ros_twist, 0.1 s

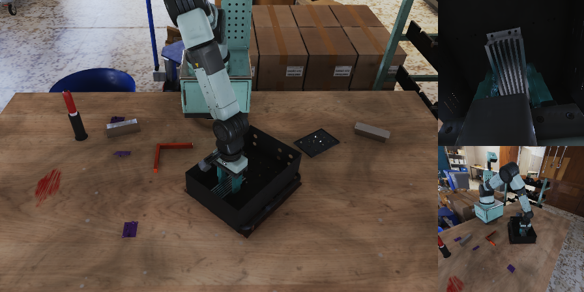R 457 39 84, 0 0 -100, 69 72 0, 46. Camera 1176 1 897, -74 1 -67, 1 100 0

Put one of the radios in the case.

twist: {linear: {x: -0.007, y: -0.001, z: -0.070}, angular: {x: 0.01, y: -0.03, z: 0.04}}
gripper: {position: 0.036}
